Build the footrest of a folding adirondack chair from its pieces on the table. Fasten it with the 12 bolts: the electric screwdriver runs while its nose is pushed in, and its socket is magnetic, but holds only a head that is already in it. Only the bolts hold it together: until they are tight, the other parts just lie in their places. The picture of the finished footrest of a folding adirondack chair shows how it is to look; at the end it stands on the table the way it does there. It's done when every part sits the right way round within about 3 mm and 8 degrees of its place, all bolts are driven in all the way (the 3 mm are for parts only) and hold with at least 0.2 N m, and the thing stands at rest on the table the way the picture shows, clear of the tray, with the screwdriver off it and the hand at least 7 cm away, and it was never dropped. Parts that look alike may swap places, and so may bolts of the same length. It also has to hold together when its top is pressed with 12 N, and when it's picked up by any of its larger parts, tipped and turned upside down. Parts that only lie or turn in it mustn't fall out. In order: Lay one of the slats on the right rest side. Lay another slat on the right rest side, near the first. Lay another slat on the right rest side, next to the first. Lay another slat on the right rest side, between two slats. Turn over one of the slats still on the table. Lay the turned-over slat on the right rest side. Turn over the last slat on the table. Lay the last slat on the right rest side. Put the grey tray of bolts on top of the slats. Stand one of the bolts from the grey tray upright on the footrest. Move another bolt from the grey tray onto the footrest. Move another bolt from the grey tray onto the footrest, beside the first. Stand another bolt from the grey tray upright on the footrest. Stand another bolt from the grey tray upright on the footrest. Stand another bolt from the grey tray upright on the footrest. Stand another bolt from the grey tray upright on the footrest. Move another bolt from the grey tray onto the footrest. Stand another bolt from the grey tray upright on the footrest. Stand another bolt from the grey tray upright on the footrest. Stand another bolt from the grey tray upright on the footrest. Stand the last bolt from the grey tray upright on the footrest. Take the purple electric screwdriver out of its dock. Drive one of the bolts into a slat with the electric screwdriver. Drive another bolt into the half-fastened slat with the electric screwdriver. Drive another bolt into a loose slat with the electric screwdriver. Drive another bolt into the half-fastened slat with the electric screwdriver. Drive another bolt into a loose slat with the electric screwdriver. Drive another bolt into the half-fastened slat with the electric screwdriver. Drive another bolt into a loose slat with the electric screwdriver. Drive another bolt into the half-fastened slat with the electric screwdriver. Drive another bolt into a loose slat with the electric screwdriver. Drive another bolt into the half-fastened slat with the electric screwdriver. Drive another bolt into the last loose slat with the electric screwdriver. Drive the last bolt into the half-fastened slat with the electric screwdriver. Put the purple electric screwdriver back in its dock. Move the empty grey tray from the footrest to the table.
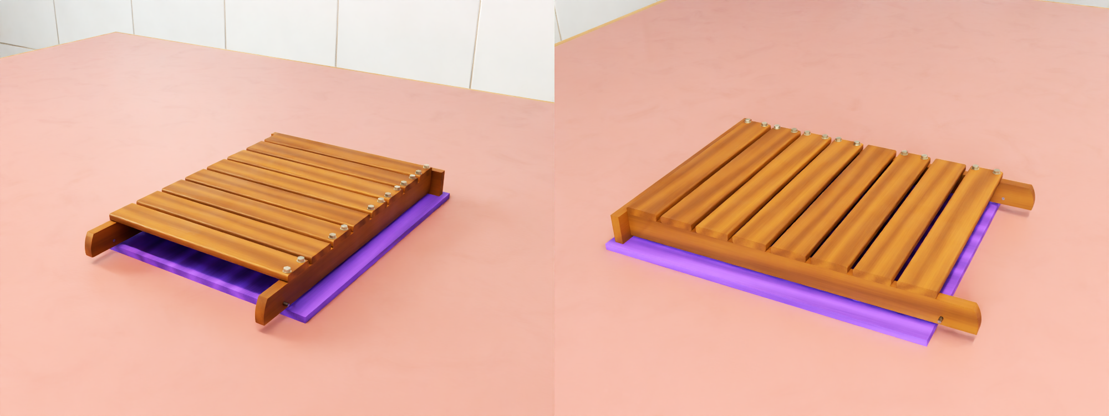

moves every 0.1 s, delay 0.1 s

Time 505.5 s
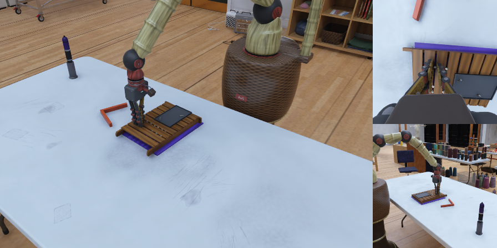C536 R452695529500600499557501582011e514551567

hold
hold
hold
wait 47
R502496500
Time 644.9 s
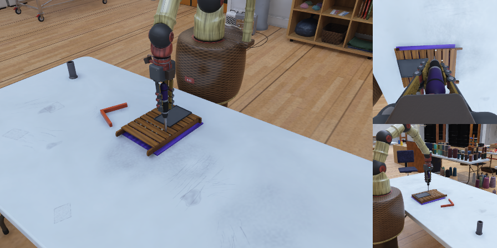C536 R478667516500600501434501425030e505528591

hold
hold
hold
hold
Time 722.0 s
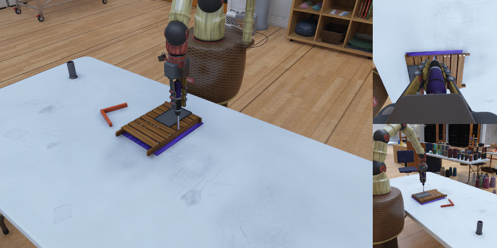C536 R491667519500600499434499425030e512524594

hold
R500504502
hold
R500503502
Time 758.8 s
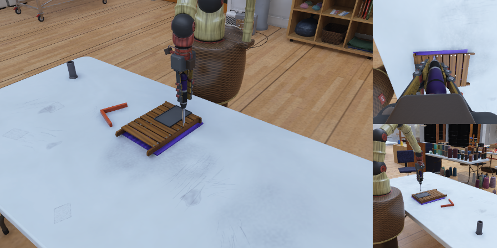C536 R497663526500600498434498425029e515519601

R500500502
hold
hold
hold
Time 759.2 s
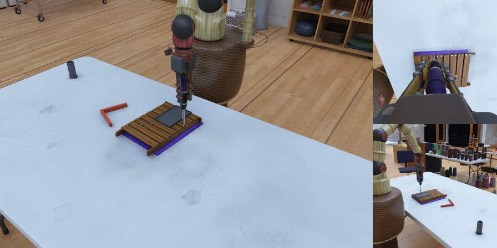C536 R497664526500600498434498425029e515519600

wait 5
R500498501
R500500501
R500502501
R500504501
R500504501
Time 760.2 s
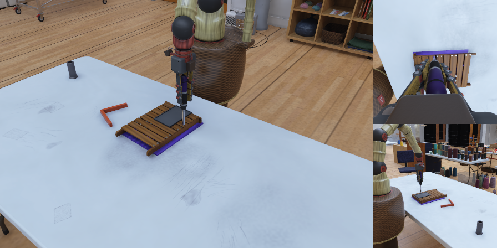C536 R497665526500600498434498425029e515520599

R500504502
R500504502
hold
R500503501
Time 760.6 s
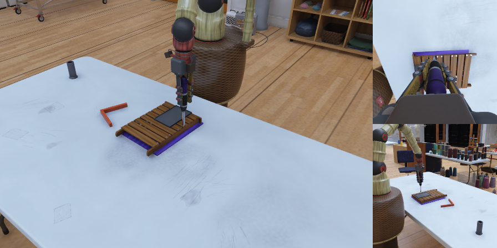C536 R497666526500600498434498425029e515521599

hold
hold
R500503502
hold
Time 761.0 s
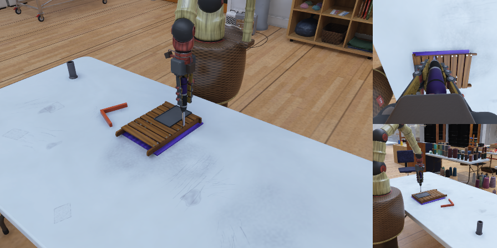C536 R497667526500600499434499425029e515521598

hold
hold
hold
R500503502
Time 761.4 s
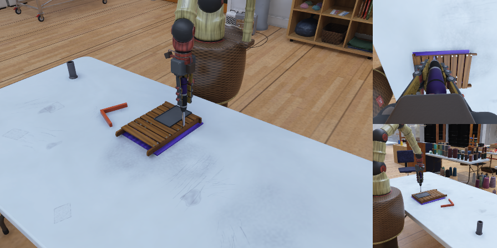C536 R497667526500600499434499425029e515521598

hold
hold
hold
R500503502
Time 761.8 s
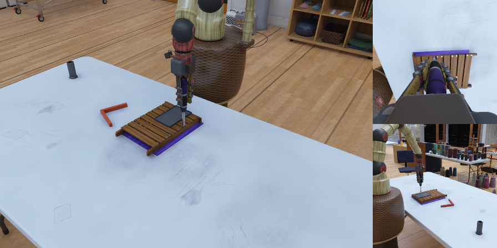C536 R497667526500600499434499425029e515521598

hold
hold
R500503502
hold
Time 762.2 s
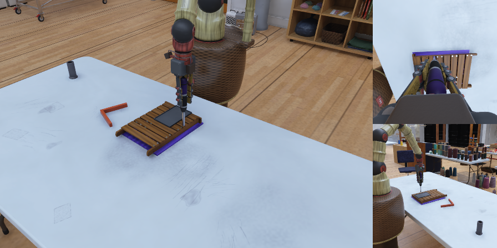C536 R497667526500600499434499425029e515522598

hold
R500503502
hold
hold
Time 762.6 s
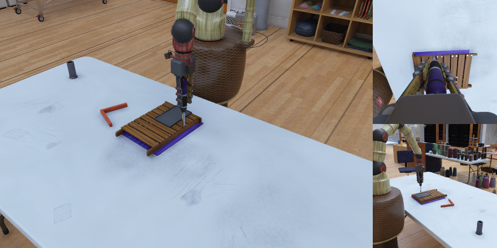C536 R497667526500600499434499425029e515522598

R500503502
hold
hold
R500503502
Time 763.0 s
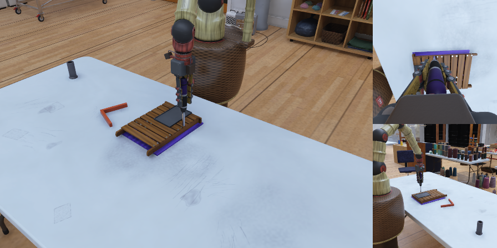C536 R497667526500600499434499425029e515522598

hold
hold
R500503502
hold
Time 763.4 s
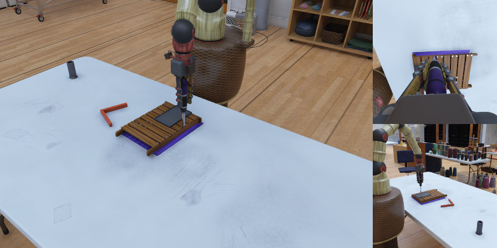C536 R497668526500600499434499425029e515522598

hold
R500503502
hold
R500503502
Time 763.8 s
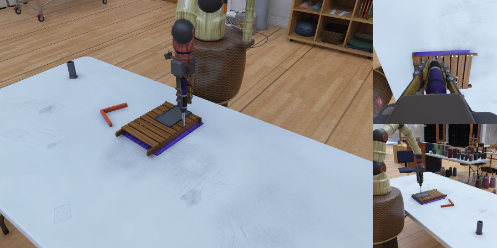C536 R497668526500600499434499425029e515522598

hold
hold
R500503502
hold
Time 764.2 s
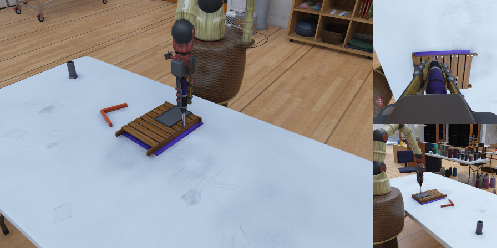C536 R497668526500600499434499425029e514522597

hold
hold
hold
hold
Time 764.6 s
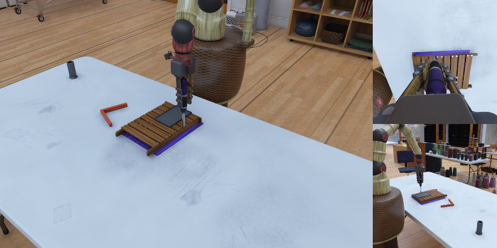C536 R497668526500600499434499425029e514522597

hold
hold
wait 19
R500500502
R501496502
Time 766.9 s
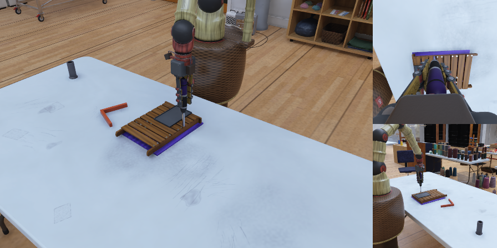C536 R497668526500600499434499425029e515522598

R501493502
R500491502
R500489502
R500488502
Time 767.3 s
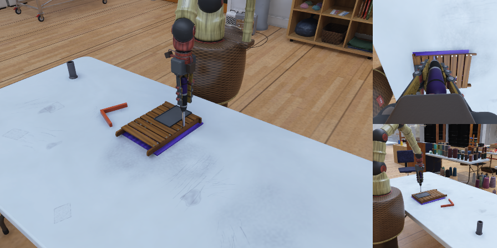C536 R497666526500600498434498425029e515521599

R493493502
R484495500
R473496498
R464497497
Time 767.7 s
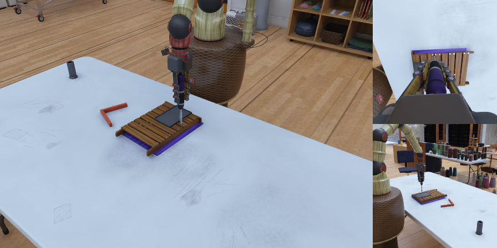C536 R490664525500600498434499425029e512520600

R458497497
R455496498
R455496499
R456496499
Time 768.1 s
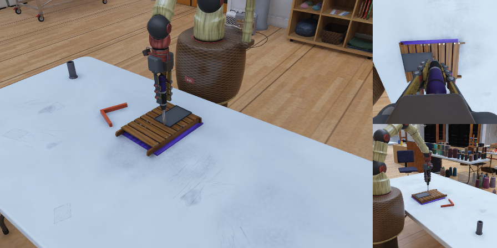C536 R471663524501600498434499425029e503523598

R463497499
R470498499
R480500500
R489501501
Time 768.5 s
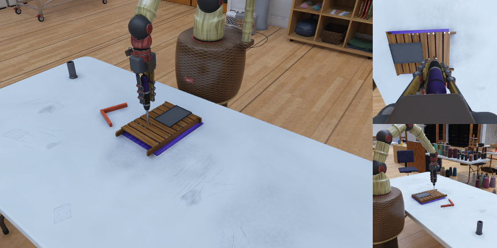C536 R458664523500600498434499425029e496526597

R495500502
hold
R500498502
hold
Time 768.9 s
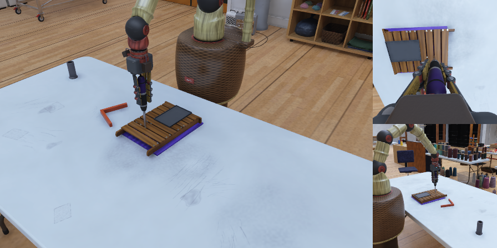C536 R456664523500600498434498425029e496527597

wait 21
R499499501
R499500501
R499501502
R499500502
